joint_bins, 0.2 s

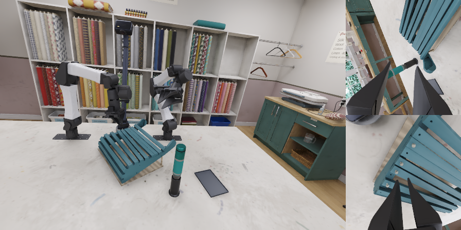R joints 70 1 97 72 96 84, 143 2 147, 16 11 -98, 24 96 15, 16. L joints -27 -46 106 87 48 30, 193 223 287, 68 -40 -62, -38 53 -76, 44. Camera 990 135 556, -91 18 -37, 15 98 11

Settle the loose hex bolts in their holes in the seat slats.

132 129 127 133 127 158 54 128 128 128 128 128 128 151
